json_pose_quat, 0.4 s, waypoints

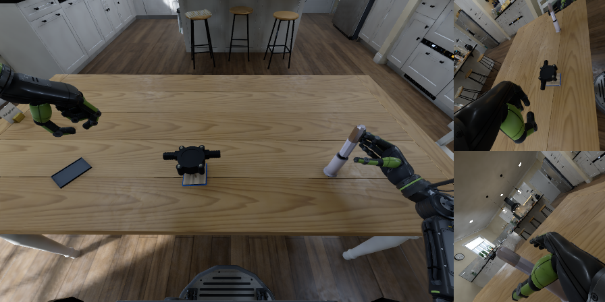R 469 -409 162, 51 86 0, 86 -51 4, 96, tips 15 -12 123, 21 106 124, 4 106 125, -12 107 122, -28 103 103. L 401 332 291, -2 7 -100, -65 76 7, 5, tips 17 -33 107, 18 -62 108, 6 -43 74, -10 -40 66, -21 -39 60. Base. Head 0 50. Camera 98 0 582, 64 0 -77, 0 -100 0
{"right": {"position": [0.469, -0.409, 0.162], "rotation": [0.337, -0.607, -0.364, -0.621], "gripper": 0.096, "thumb": [0.015, -0.012, 0.123], "index": [0.021, 0.106, 0.124], "middle": [0.004, 0.106, 0.125], "ring": [-0.012, 0.107, 0.122], "little": [-0.028, 0.103, 0.103]}, "left": {"position": [0.401, 0.332, 0.291], "rotation": [0.000, -0.344, 0.938, 0.035], "gripper": 0.005, "thumb": [0.017, -0.033, 0.107], "index": [0.018, -0.062, 0.108], "middle": [0.006, -0.043, 0.074], "ring": [-0.010, -0.040, 0.066], "little": [-0.021, -0.039, 0.060]}, "base": [0.000, 0.000, 0.000], "head": [0.000, 0.871]}

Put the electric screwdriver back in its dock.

{"right": {"position": [0.458, -0.430, 0.162], "rotation": [0.338, -0.606, -0.364, -0.622], "middle": [0.004, 0.107, 0.125], "little": [-0.029, 0.104, 0.103]}, "left": {"position": [0.400, 0.332, 0.291], "thumb": [0.018, -0.032, 0.107], "index": [0.018, -0.061, 0.108]}}
